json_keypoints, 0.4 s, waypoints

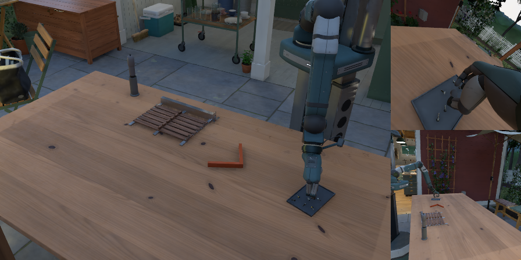R 450 461 29, -9 16 -98, 82 57 2, 5, tips 17 32 107, 18 61 108, 6 44 74. Base. Camera 1239 1015 880, -43 -71 -55, -85 52 -1
{"arm": {"points": [460.4, 442.7, 147.1, 439.8, 454.3, 28.8, 460.4, 468.4, 29.2], "thumb": [17.4, 32.4, 106.8], "index": [18.0, 61.2, 108.2], "middle": [6.1, 43.5, 74.2]}, "base": [0.0, 0.0, 0.000]}

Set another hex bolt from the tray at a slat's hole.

{"arm": {"points": [449.0, 441.6, 113.5, 425.5, 468.3, -1.8, 447.0, 480.0, -0.9], "thumb": [17.4, 33.3, 106.8], "index": [18.0, 61.0, 108.2], "middle": [5.7, 43.0, 73.8]}}
